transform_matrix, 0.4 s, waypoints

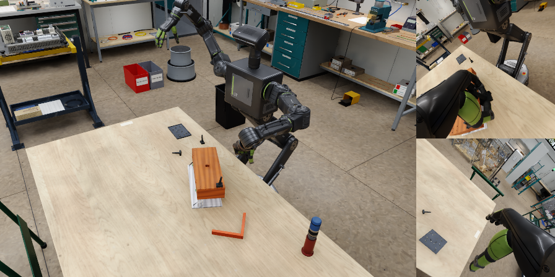R 308 -384 521, 0 0 -100, 100 0 0, 96, tips 15 -12 123, 21 106 124, 4 106 125, -13 107 122, -28 104 102. L 429 395 244, -17 8 -98, 44 90 0, 8, tips 18 -29 106, 18 -59 108, 7 -45 63, -10 -43 56, -22 -42 51. Base. Camera 1277 1139 1103, -53 -64 -56, -78 63 2
right matrix: 0.002 1.000 -0.001 0.308 1.000 -0.002 0.004 -0.384 0.004 -0.001 -1.000 0.521; gripper: 0.096; thumb: 0.015 -0.012 0.123; index: 0.021 0.106 0.124; middle: 0.004 0.106 0.125; ring: -0.013 0.107 0.122; little: -0.028 0.104 0.102
left matrix: -0.882 0.439 -0.171 0.429 0.431 0.899 0.081 0.395 0.189 -0.002 -0.982 0.244; gripper: 0.008; thumb: 0.018 -0.029 0.106; index: 0.018 -0.059 0.108; middle: 0.007 -0.045 0.063; ring: -0.010 -0.043 0.056; little: -0.022 -0.042 0.051
base: 0.000 0.000 0.000

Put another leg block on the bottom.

right matrix: 0.001 1.000 -0.001 0.309 1.000 -0.001 0.002 -0.380 0.002 -0.001 -1.000 0.522
left matrix: -0.885 0.433 -0.171 0.429 0.425 0.901 0.085 0.398 0.191 0.003 -0.982 0.242; gripper: 0.000; thumb: 0.017 -0.032 0.105; index: 0.020 -0.052 0.104; ring: -0.010 -0.042 0.056; little: -0.021 -0.041 0.051
base: -0.003 -0.105 -0.042
